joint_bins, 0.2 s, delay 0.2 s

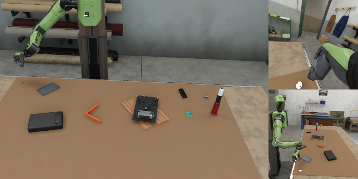R joints -4 47 100 -114 134, 333 -552 906, 14 -34 -93, -67 -72 17, 18, tips 17 24 107, 17 70 108, 7 43 74, -10 41 65. Torso joints 763. Base. Camera 2048 157 1953, -79 9 -60, 8 100 4

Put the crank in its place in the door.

138 118 107 135 124 48 128 128 128 128 128 128 128 128 128 128 128 128 128 128 128 128
